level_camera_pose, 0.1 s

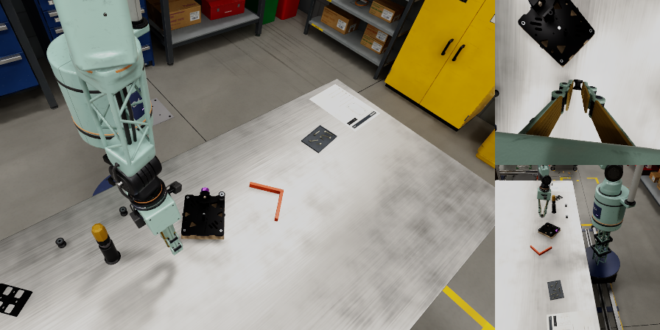R -137 921 447, 17 98 -4, 62 -14 -77, 23. Base. Camera 1011, 7 76 64, 100 -9 0
R466730362517598496562486423023 B500500500

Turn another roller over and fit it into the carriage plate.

R469730364510599491565487425010
